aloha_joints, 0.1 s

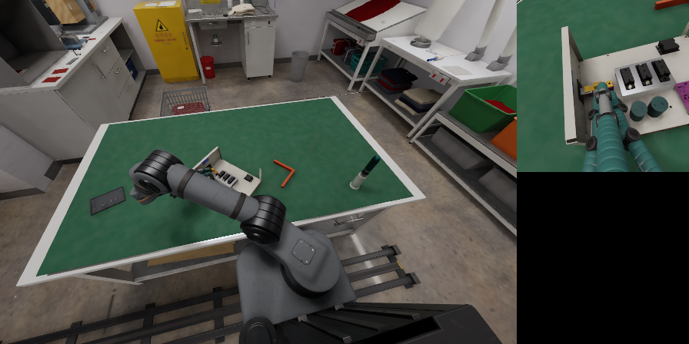R joints -40 -20 63 84 -83 83 93, 570 290 86, 58 -60 -54, -43 -80 42, 8. Torso joints 705. Base. Camera 12 153 770, 58 -13 -80, -22 -98 0
[-0.691, -0.351, 1.094, 1.474, -1.455, 1.451, 1.614, 0.06, 0.705, 0.000, 0.000, 0.000]

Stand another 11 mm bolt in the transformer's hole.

[-0.694, -0.350, 1.100, 1.470, -1.460, 1.458, 1.614, 0.04, 0.705, 0.000, 0.000, 0.000]
